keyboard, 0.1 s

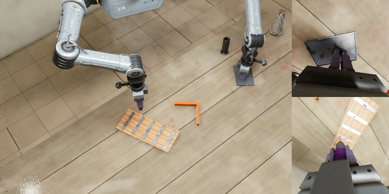R -127 1389 960, 1 100 0, 11 0 -99, 34. L 443 1545 1211, 1 100 0, -38 0 -93, 11. Base. Camera 1563, -6 81 58, 100 7 0

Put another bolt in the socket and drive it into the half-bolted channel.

R> x34 L> r4 q1
